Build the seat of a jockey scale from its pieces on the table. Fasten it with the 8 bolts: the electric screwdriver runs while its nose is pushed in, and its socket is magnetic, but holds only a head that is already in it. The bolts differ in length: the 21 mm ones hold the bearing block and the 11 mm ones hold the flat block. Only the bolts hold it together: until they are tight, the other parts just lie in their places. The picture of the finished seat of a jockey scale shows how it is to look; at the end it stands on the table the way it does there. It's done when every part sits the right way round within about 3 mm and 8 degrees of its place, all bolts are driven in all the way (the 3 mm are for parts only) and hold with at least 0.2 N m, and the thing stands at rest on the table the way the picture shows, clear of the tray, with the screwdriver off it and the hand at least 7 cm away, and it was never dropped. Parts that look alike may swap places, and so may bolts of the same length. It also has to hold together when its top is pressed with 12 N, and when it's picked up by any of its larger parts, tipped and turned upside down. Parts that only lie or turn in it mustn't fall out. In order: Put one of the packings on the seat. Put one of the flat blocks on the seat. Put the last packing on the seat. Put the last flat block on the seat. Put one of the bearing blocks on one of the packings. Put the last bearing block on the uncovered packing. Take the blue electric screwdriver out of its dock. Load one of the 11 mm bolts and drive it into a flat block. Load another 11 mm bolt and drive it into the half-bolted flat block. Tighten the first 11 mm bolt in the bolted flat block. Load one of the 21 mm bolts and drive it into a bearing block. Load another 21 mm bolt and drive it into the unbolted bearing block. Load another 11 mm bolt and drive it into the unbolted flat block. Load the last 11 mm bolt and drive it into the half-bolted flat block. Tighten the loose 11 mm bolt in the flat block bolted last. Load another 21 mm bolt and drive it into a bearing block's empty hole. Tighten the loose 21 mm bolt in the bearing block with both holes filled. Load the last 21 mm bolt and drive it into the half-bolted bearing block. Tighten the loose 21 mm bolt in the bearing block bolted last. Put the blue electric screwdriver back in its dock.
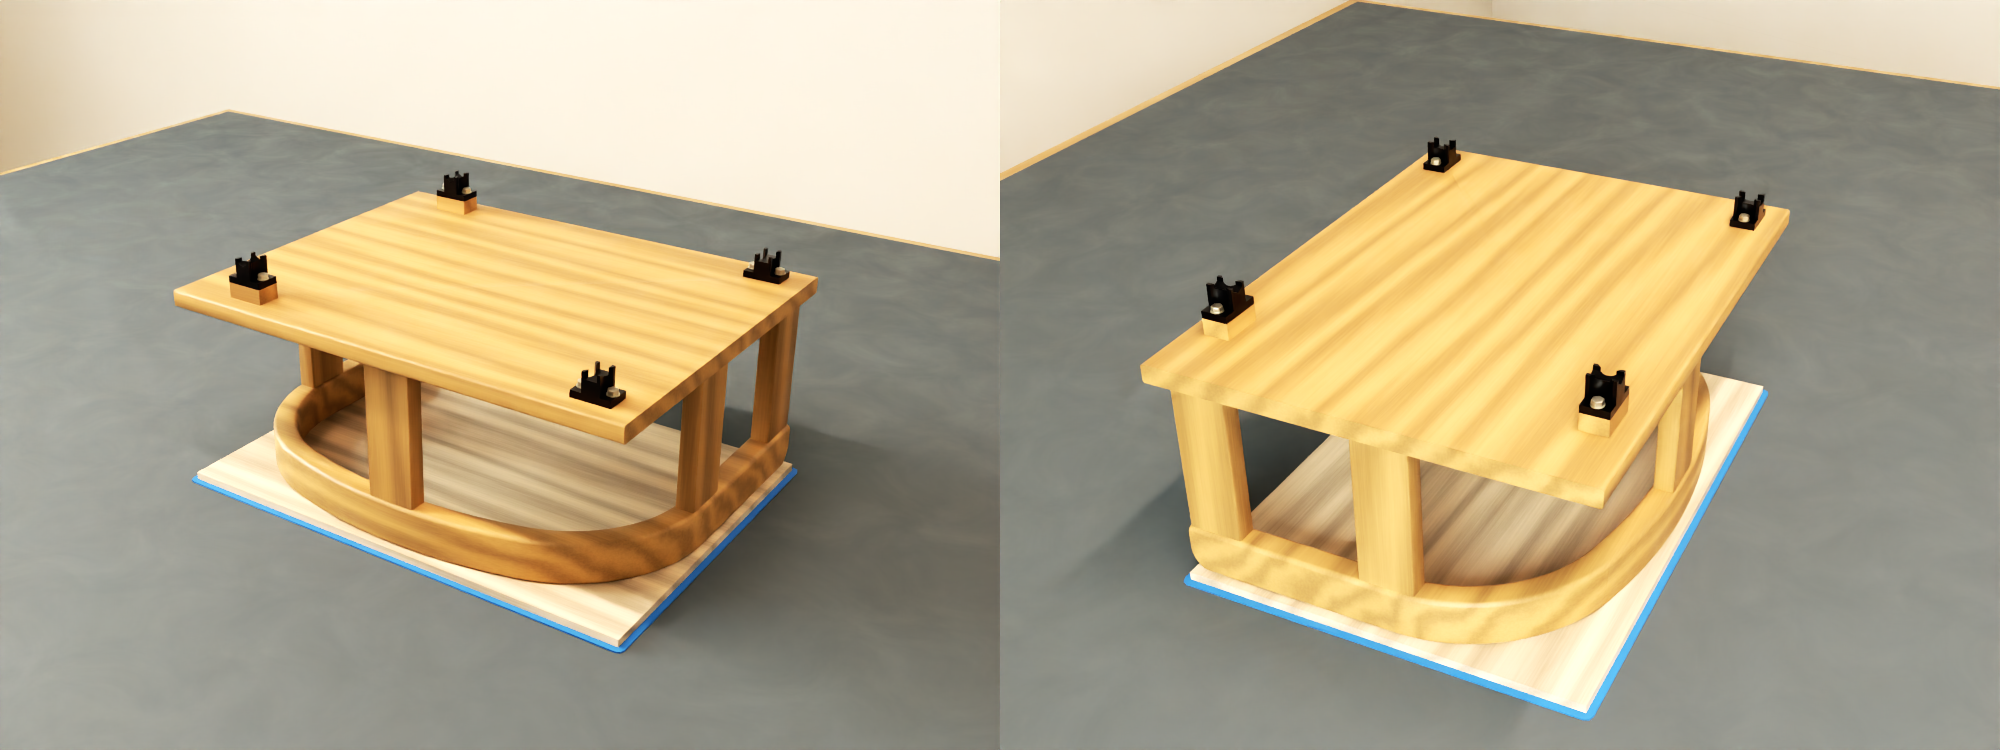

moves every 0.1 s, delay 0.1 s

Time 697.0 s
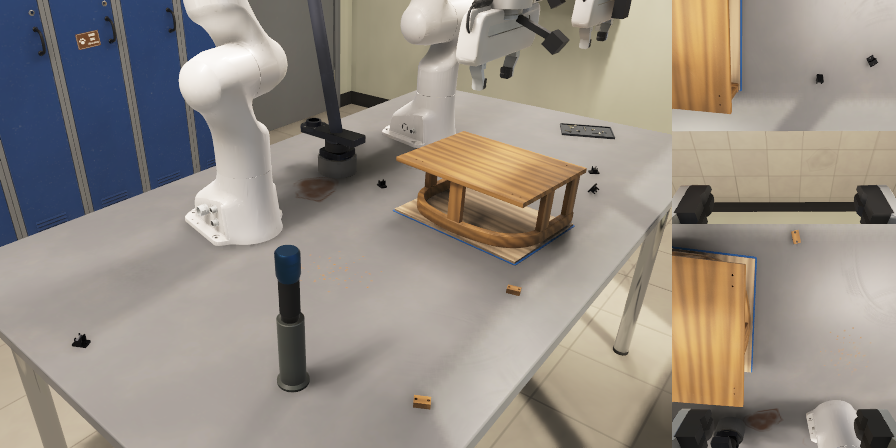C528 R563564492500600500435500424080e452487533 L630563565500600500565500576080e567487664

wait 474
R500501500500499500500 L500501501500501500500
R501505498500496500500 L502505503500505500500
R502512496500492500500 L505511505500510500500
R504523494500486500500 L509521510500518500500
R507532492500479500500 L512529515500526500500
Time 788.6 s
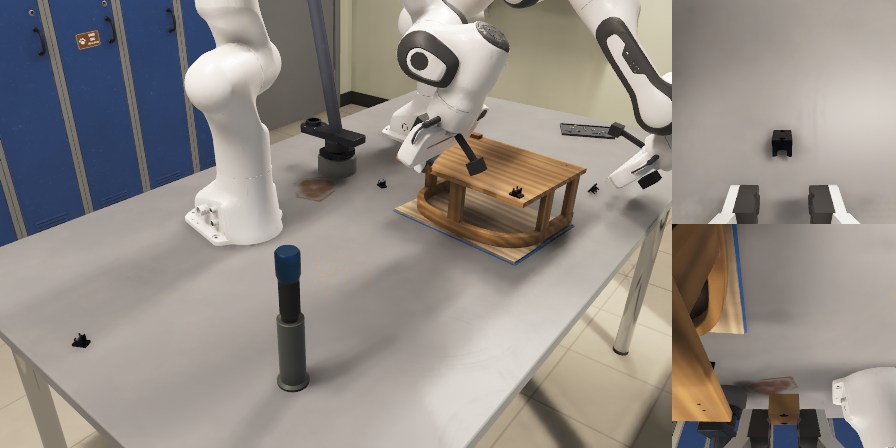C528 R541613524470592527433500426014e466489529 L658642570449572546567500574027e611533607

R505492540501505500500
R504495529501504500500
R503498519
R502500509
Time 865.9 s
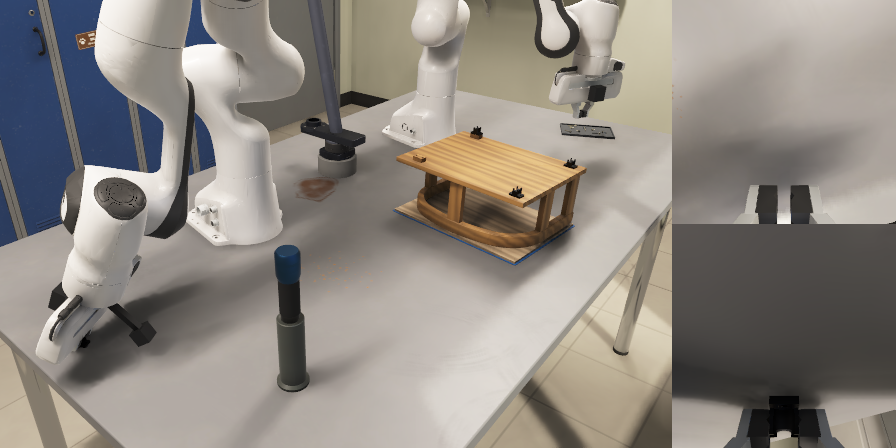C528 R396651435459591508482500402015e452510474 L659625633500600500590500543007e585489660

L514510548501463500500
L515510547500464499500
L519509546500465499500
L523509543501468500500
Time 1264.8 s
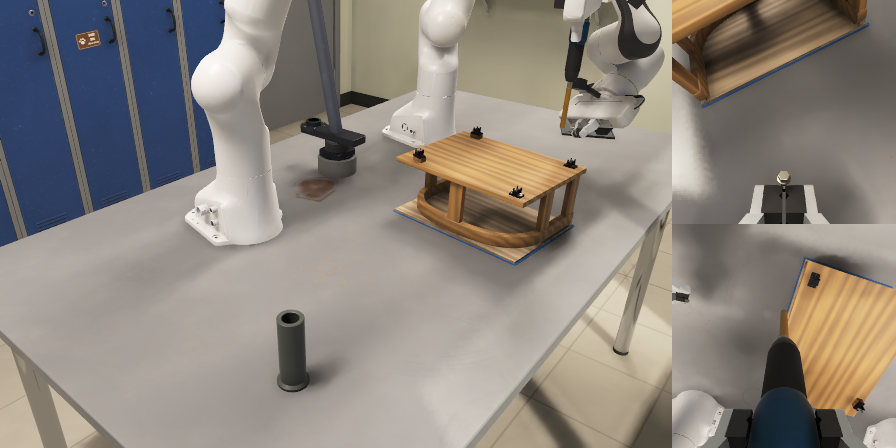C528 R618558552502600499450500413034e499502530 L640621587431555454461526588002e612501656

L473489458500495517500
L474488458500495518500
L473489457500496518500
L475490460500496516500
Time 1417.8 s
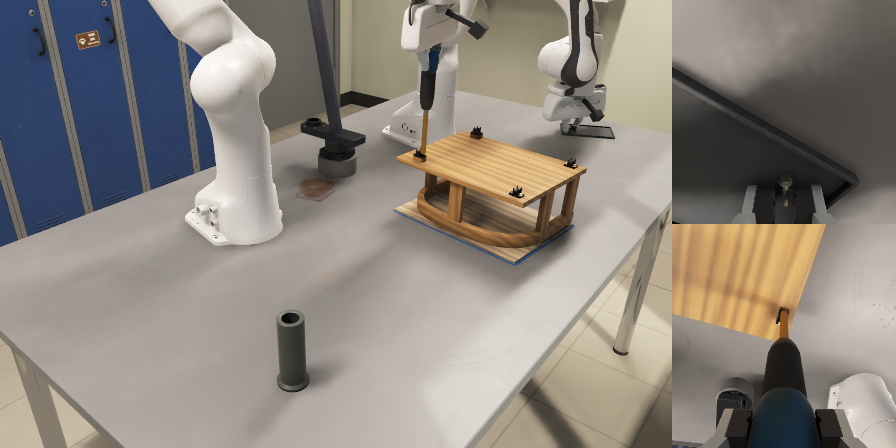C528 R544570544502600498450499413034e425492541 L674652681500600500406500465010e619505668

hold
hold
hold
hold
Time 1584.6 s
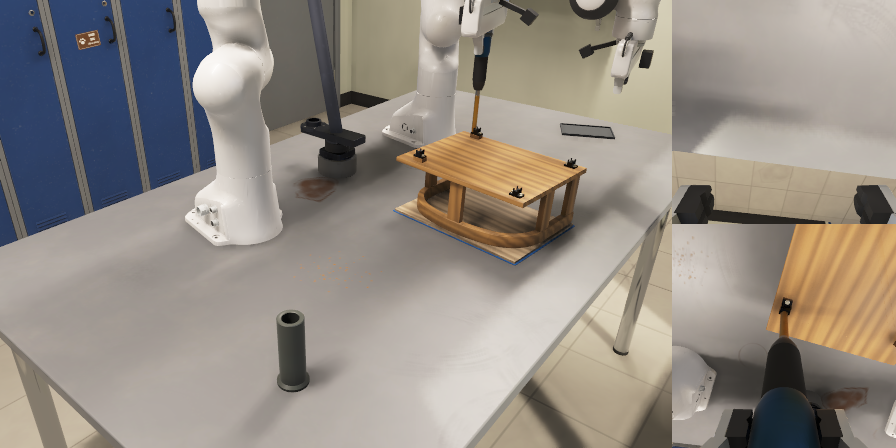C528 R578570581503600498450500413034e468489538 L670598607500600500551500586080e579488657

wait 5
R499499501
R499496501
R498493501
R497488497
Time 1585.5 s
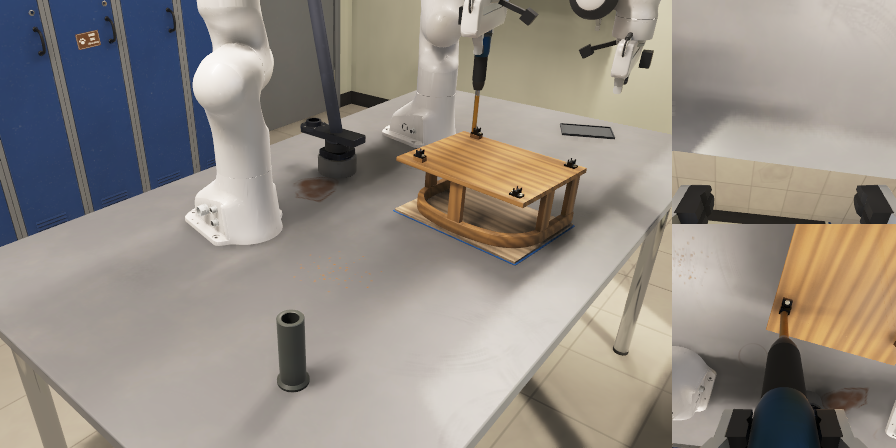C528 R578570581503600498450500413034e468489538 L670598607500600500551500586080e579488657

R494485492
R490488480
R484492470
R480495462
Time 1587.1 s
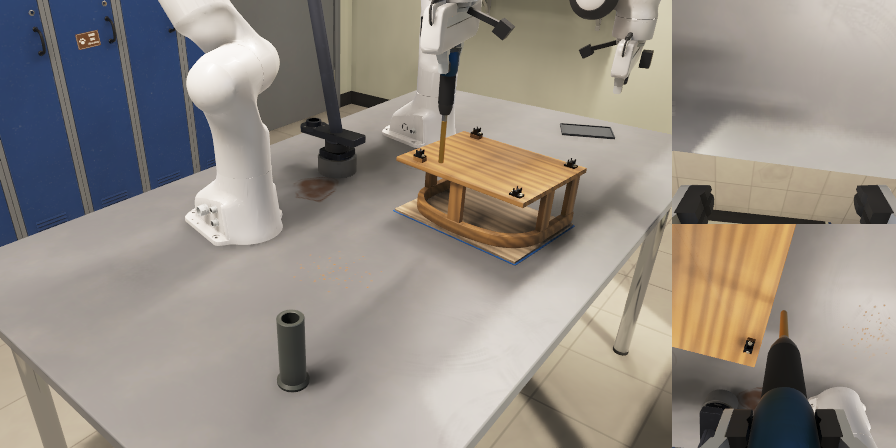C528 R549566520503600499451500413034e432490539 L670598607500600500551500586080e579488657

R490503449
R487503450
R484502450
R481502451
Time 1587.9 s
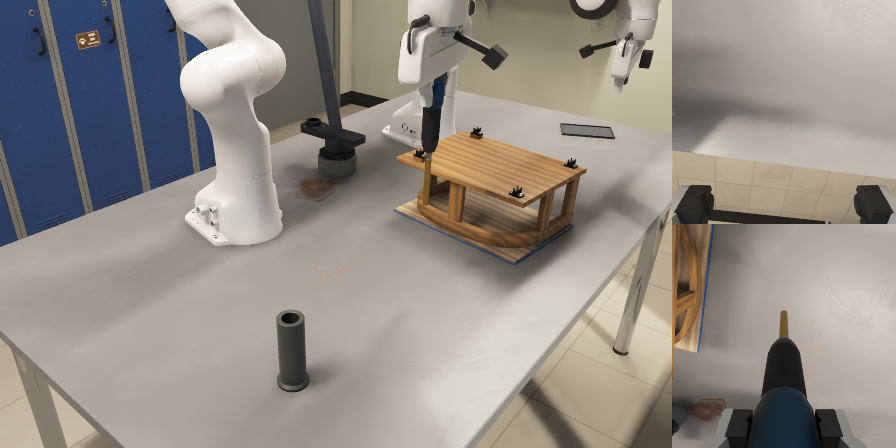C528 R536568479502600499451500413034e432490537 L670598607500600500551500586080e579488657

R469502459
R467502461
R464502463
R462502465
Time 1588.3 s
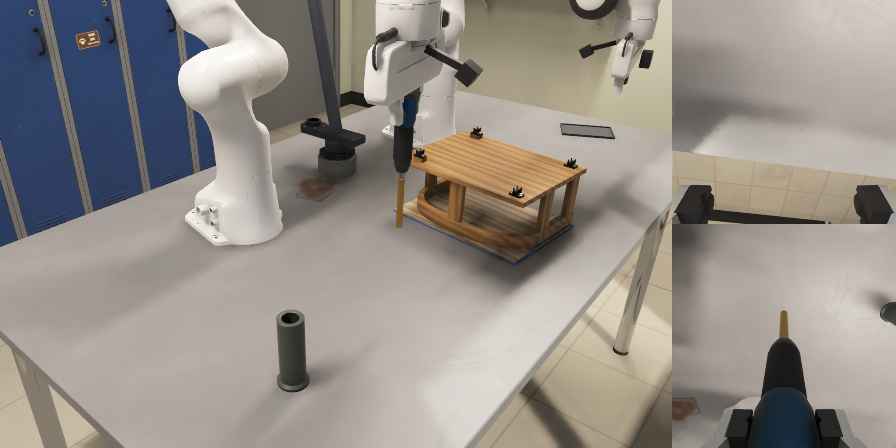C528 R522569462502600499451500413034e430490536 L670598607500600500551500586080e579488657

R461502466
R461501467
R462501466
R466501463
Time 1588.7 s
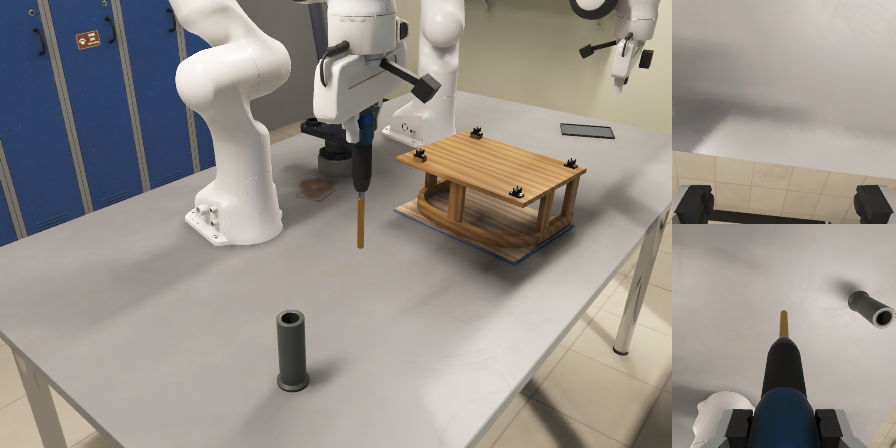C528 R506570447502600499451500413034e429491537 L670598607500600500551500586080e579488657

R469501460
R472502457
R474503455
R478504459
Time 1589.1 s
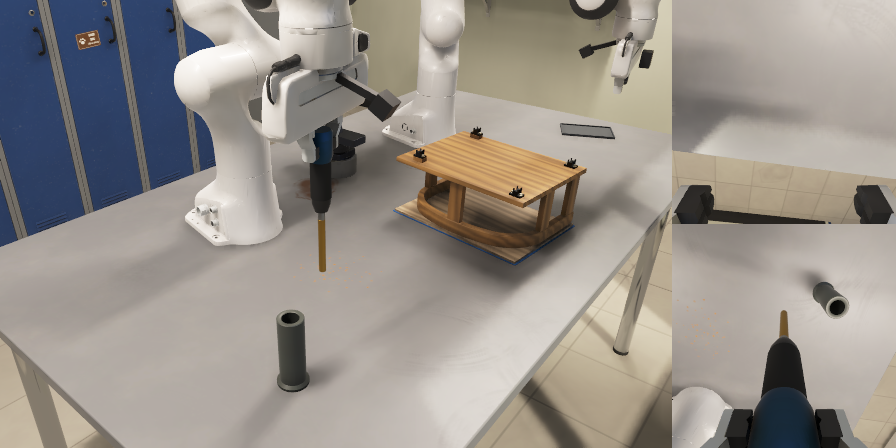C528 R492571431502600499451500413034e432489532 L670598607500600500551500586080e579488657

R482503465
R488502474
R493501483
R497500492
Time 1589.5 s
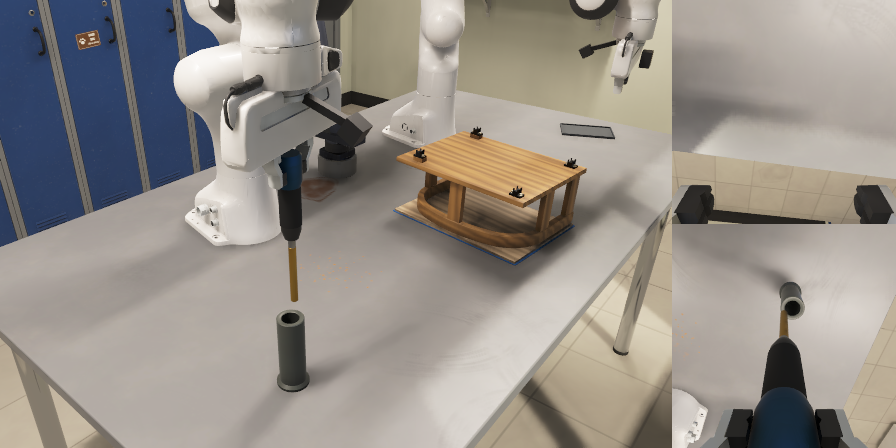C528 R484573416502600499451500413034e440488524 L670598607500600500551500586080e579488657

hold
hold
hold
hold
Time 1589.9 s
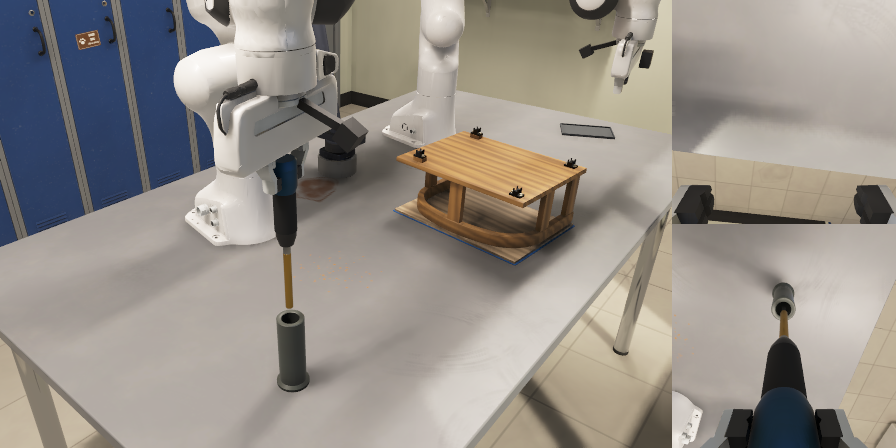C528 R483573414502600498450500413034e441488523 L670598607500600500551500586080e579488657

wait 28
R500501500
R500503500
R500508500
R500513500
R500518501
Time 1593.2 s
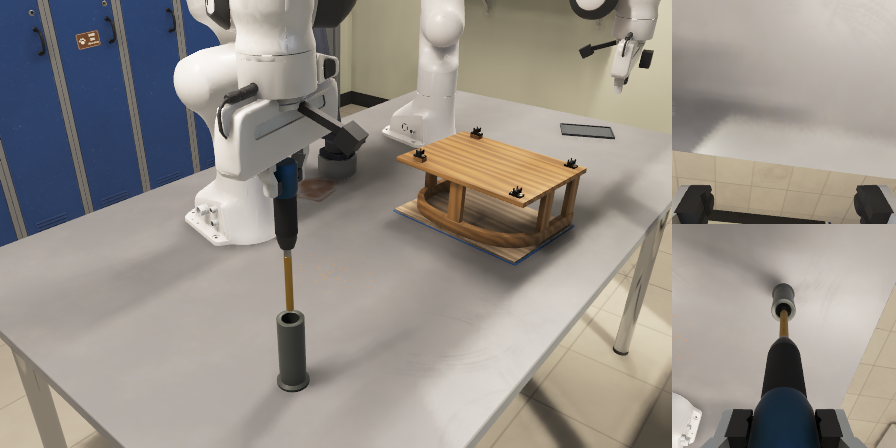C528 R483575414502600498450500413034e442488522 L670598607500600500551500586080e579488657

R500522500
R500525500
R500529501
R499531501
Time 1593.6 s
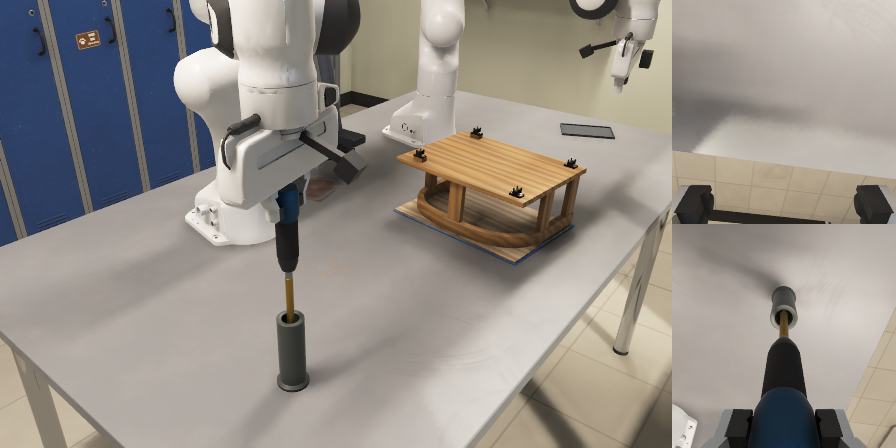C528 R483584414502600499450500413034e445488520 L670598607500600500551500586080e579488657

R499533501
R500530501
R500525500
R499518499
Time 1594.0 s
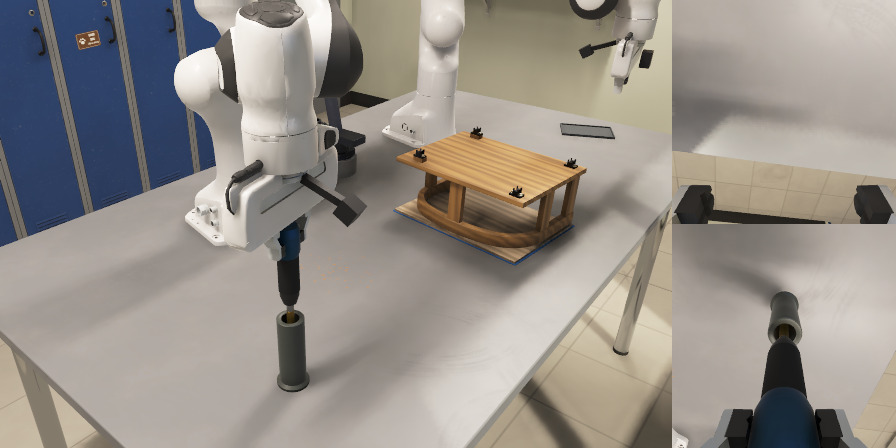C528 R483598415502600499451500413034e451489514 L670598607500600500551500586080e579488657

R499513500
R500509500
R500505500
R500502500
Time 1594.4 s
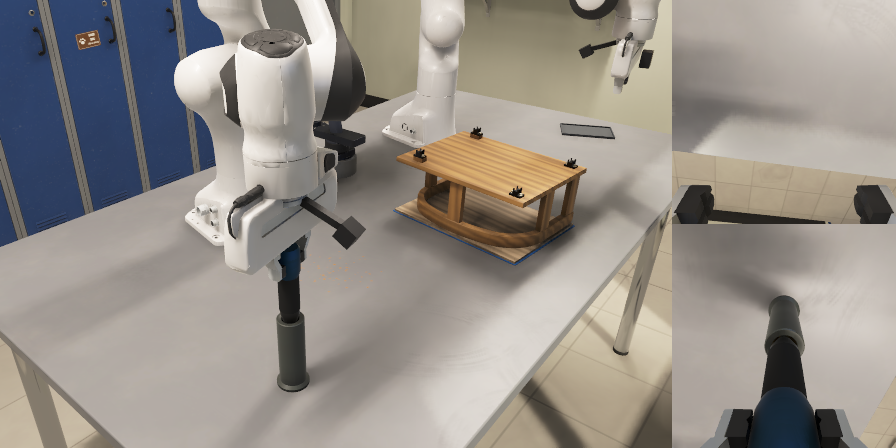C528 R483605415502600499451500413034e455490511 L670598607500600500551500586080e579488657

R500500500
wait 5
R500500500500500500522
hold
hold
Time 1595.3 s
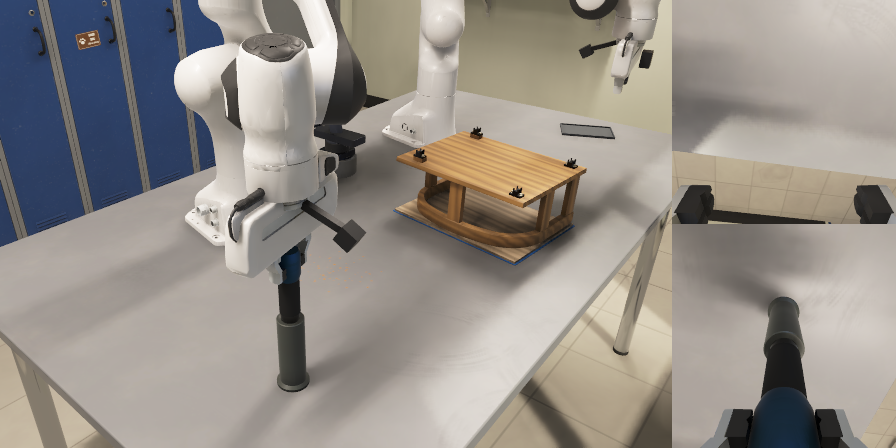C528 R483605414502600498451499413034e456490511 L670598607500600500551500586080e579488657

R500500500
hold
hold
hold
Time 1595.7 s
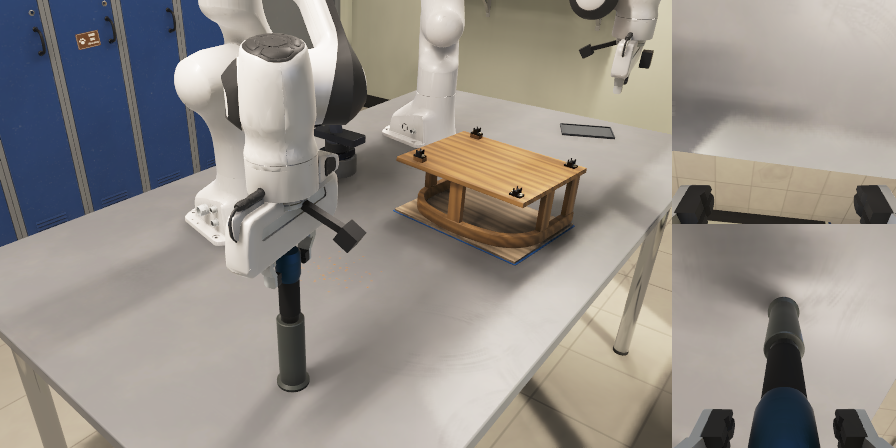C528 R483605414502600498451500413056e456490511 L670598607500600500551500586080e579488657

hold
R500499500
R500497500
R500493500
R500487500
R500479500500500500524
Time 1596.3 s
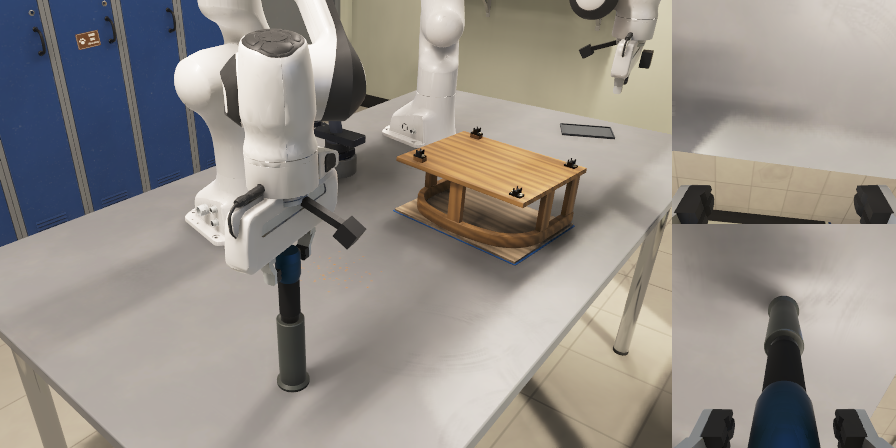C528 R483603415502600498450499413056e455489511 L670598607500600500551500586080e579488657

R500471500
R500466500
R500465500
R501469500
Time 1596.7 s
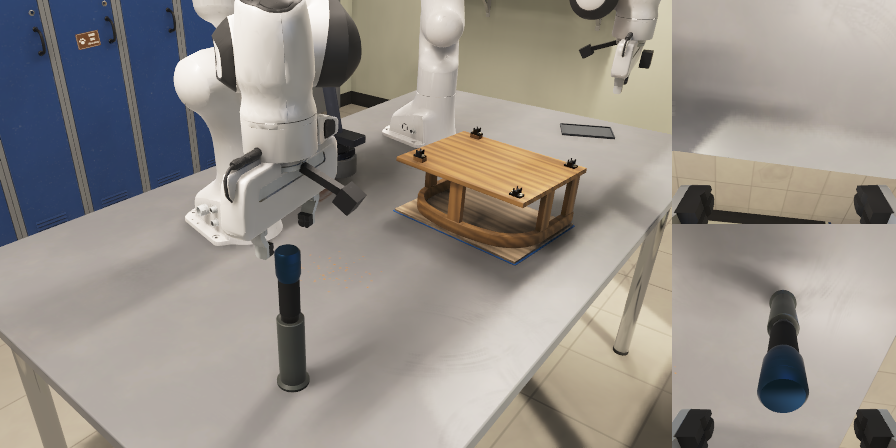C528 R483591414502600498450499413080e448488517 L670598607500600500551500586080e579488657

R501478500
R500488500
R500495500
hold
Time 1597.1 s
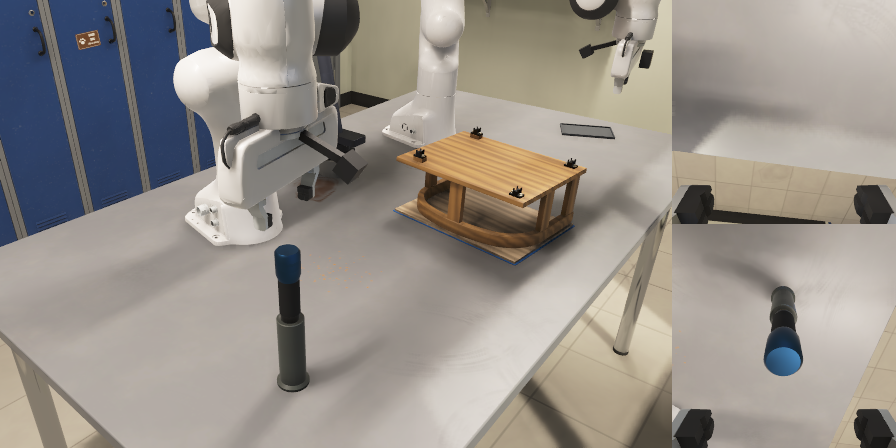C528 R483583415502600498450499413080e444488520 L670598607500600500551500586080e579488657

hold
hold
hold
hold
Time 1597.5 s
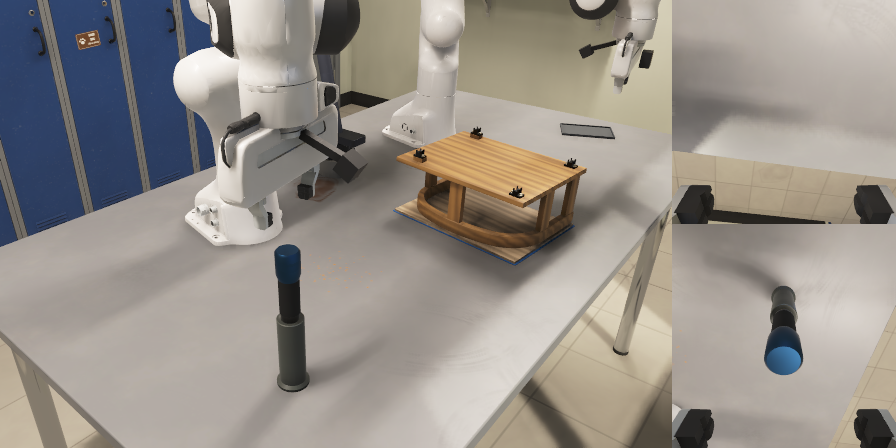C528 R483583415502600498450499413080e444488520 L670598607500600500551500586080e579488657

hold
hold
hold
hold
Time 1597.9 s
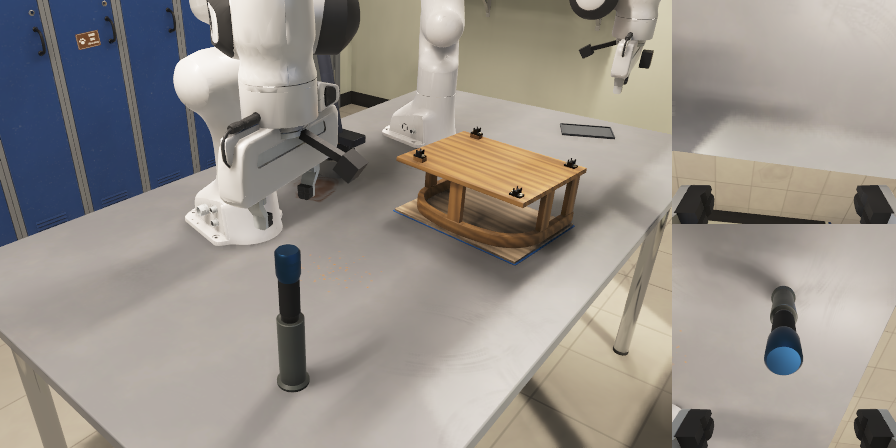C528 R483583415502600498450499413080e444488520 L670598607500600500551500586080e579488657

done
